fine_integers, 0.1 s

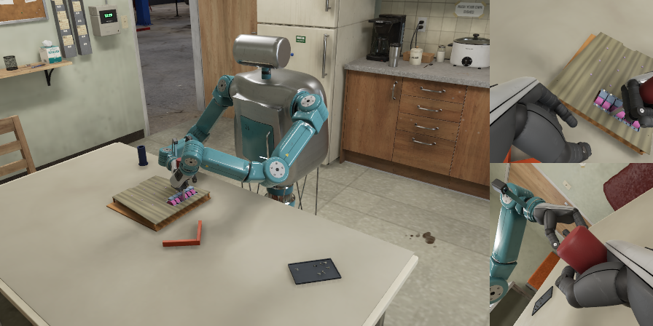R 424 -38 165, -49 87 -4, 87 49 -7, 0, tips 35 65 102, 20 39 66, 5 39 66. L 510 35 179, -66 -34 -68, -74 44 50, 14, tips 15 -26 124, 15 -68 125, 7 -44 74. Base. Camera 1231 1204 899, -58 -69 -43, -75 66 -3
42418,-3842,16488,-8863,-14075,-7599,0,3463,6519,10243,2019,3892,6638,527,3874,6553,50996,3486,17867,13331,-18956,-1415,1439,1503,-2624,12432,1511,-6768,12489,650,-4357,7400,0,0,0

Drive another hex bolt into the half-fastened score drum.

42418,-3844,17589,-8802,-13950,-7608,0,3381,6711,10032,2155,4693,5735,517,4663,5836,51026,3484,17848,13330,-18953,-1418,1424,1523,-2665,12433,1510,-6758,12486,648,-4358,7411,-1,13,0
